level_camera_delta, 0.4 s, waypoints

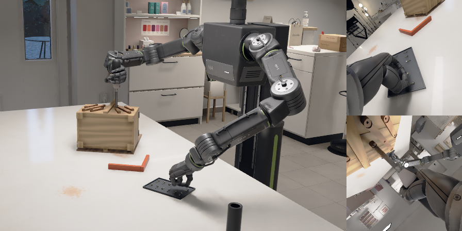R -235 334 1742, -40 12 -91, 91 20 -38, 0, tips 14 41 101, 15 47 104, 4 32 100, -11 40 103, -23 38 90. L 49 608 1365, 7 97 21, 95 0 -32, 0, tips 15 -34 90, 16 -45 91, 6 -37 53, -9 -36 47, -19 -35 43. Base. Camera 622, 1 26 97, 100 -4 0

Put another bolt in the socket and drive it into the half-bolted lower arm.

R500500500500500500500t504514494i502485494m500501501l500499500 L500501500500493500500t501495498i501505497r500500500l500500500 B500500500
